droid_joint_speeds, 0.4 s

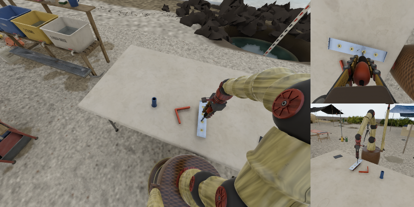R joints 12 -5 33 110 0 41 68, 454 -86 168, 1 0 -100, -98 -18 -1, 31. Torso joints 157. Base. Camera 41 202 874, 52 8 -85, 16 -99 0

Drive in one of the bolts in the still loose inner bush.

[0.00, 0.00, 0.00, 0.00, 0.00, 0.00, 0.00, 0.89, 0.000, 0.000, 0.000, 0.000]
